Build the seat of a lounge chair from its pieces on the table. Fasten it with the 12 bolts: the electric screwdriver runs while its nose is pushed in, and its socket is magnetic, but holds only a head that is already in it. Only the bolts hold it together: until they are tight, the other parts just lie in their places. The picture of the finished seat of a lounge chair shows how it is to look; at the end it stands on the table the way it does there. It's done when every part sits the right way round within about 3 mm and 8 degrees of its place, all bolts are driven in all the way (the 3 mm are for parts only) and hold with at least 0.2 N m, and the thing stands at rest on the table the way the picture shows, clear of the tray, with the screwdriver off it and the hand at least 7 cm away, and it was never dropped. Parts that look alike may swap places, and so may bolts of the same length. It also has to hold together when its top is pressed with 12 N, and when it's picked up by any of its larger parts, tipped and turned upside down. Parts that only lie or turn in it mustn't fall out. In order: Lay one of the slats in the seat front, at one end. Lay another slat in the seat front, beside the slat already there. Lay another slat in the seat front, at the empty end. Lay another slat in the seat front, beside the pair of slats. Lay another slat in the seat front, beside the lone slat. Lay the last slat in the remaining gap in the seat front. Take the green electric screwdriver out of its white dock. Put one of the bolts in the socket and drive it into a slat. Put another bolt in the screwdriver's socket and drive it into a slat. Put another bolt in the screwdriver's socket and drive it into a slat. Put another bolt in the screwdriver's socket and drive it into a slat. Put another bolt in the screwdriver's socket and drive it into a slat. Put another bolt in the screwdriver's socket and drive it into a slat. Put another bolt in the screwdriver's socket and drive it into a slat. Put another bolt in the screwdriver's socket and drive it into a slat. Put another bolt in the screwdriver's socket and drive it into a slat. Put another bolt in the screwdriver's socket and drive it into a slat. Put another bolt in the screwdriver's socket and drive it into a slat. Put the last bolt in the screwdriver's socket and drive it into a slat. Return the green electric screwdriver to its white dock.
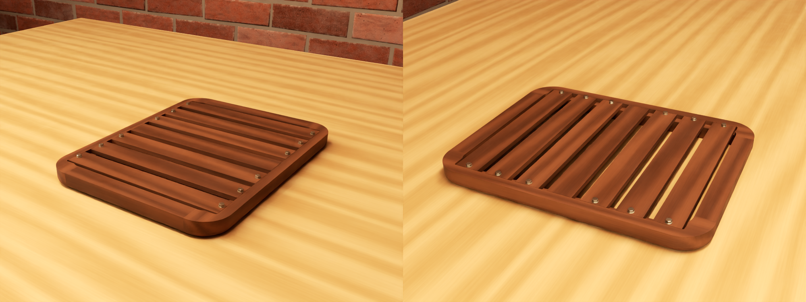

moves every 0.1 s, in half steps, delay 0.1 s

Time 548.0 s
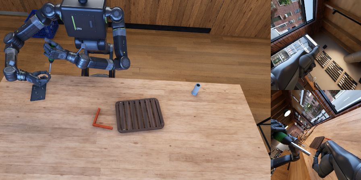C553 R379718444581516557557505418000t518540606i519553607m506545563r490543556l478542551e303712509 L385665458424470557545538581000t566406579i521461574m505464572r489470567l472460574e488731485

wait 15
R504496502497506499500 L501496502500498500500
R502490503494516499500 L501494502503494501500
R502488506493526497500 L503494501503490501500
R502488506491530497500 L502496499503488501500
R503492505491528497500e480508546 L502496499503486501500
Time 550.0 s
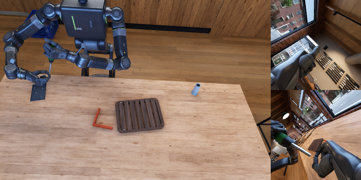C553 R379717444587517546546502411000t518540606i519553607m506545563r490543556l478542551e299711516 L385665458421469553541537583000t566406579i521461574m505464572r489470566l472460574e489731486

R502494503491528497500 L501496497504486502500
R503494505491530497500e487512546 L501496494504488502500
R503492505489530498500 L499496496504488502500
R503494505491524497500e496518538 L500496500503490501500
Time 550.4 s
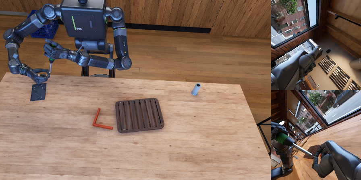C553 R380716444595518527528495404000t518540606i519553607m506545563r490543556l478542551e297713525 L385664456417466545533535588000t566406579i521461574m505464572r489470566l472460574e491732486

hold
hold
R503496501
R503496501500500500500
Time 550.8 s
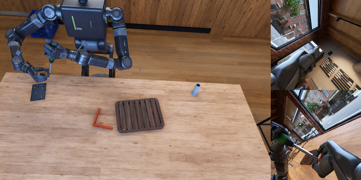C553 R380716444597517518520491402000t518540606i519553607m506545563r490543556l478542551e297715527 L384664456416465541530534589000t566406579i521461574m505464572r489470566l472460574e492731485

hold
R502498503
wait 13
Rt501505497
hold
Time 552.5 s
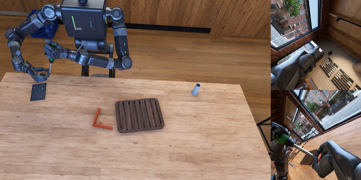C553 R380716444597517518520491402000t518540606i519553607m506545563r490543556l478542551e297715527 L384664456416465541530534589000t566406579i521461574m505464572r489470566l472460574e491731485

hold
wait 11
R504494502500502500500
R506492501
R507492503
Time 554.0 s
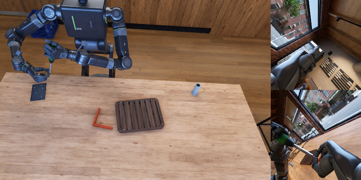C553 R381716444597517518519491402000t518540606i519553607m506545563r490543556l478542551e296715527 L384664456416465541530534589000t566406579i521461574m505464572r489470566l472460574e491731485

R506492501
R505492504501496502500
R503492505501492502500
R502492503504488502500
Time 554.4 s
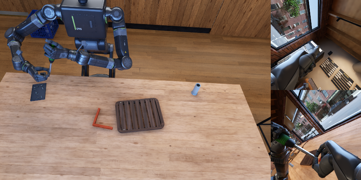C553 R381715444597518519521492402000t518540606i519553607m506545563r490543556l478542551e296714526 L384664456416465541530534589000t566406579i521461574m505464572r489470566l472460574e492731485

R503494501506484501500 L501498502
R503494498507482503500
R505494497507480503500
R506496498507480503500
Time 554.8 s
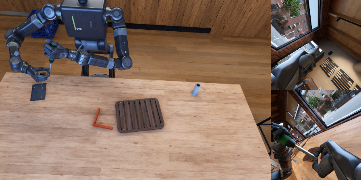C553 R381714444594518528529495405000t518540606i519553607m506545563r490543556l478542551e298714523 L384664456416465541530534589000t566406579i521461574m505464572r489470566l472460574e492731485

R507496500507482503500
R505494504503494501500i501496498
R502492506497506499500 Lr500498495
R500492507494514499500
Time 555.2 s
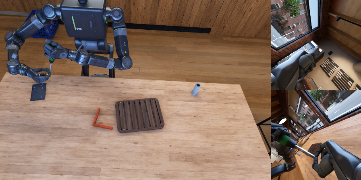C553 R381714444591517538539499408000t518540606i519553607m506545563r490543556l478542551e299714519 L384664456416466541530534589000t566406579i521461574m505464572r489470566l472460574e492730485

R501494504493516500500
R501498502494512499500
R500504500
R497510499500498500500
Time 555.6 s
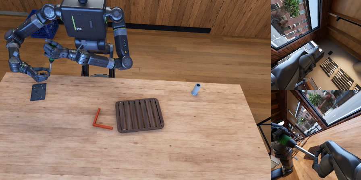C553 R381714444594518529530496405000t518540606i519553607m506545563r490543556l478542551e298715522 L384664456416466541530534589000t566406579i521461574m505464572r489470566l472460574e492731485

R496516498503494501500
R494522499503494501500
R494522502
R497514502t500506496i500495497
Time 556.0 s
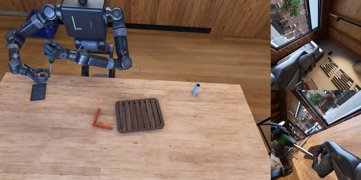C553 R380718444593517532533497406000t519541605i520552607m506545563r490543556l478542551e299716522 L384664456416465541530534589000t566406579i521461574m505464572r489470566l472460574e491731486

Rt500505497
Rt500505498
hold
Ri501496498
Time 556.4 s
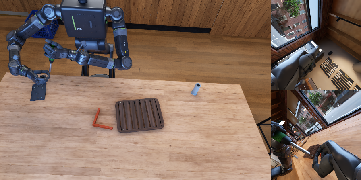C553 R379719444593517532533497406000t518542606i519552607m506545563r490543556l478542551e300717522 L384664456416465541530534589000t566406579i521461574m505464572r489470566l472460574e491731485

Rt500505497
Ri501495498
hold
hold
Rt500506497
hold
hold
Ri501495497
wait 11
